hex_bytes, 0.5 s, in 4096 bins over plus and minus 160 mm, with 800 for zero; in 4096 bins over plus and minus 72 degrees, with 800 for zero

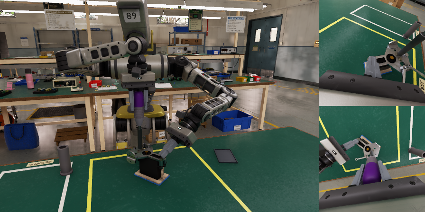R -74 208 709, 0 100 0, -96 0 -28, 36. L 11 369 661, -68 59 -43, -53 0 85, 0. Base. Camera 1234, 0 28 96, 100 1 0

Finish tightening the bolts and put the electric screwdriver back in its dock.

83382F828800800800C3A800800800800800800FFF800800800
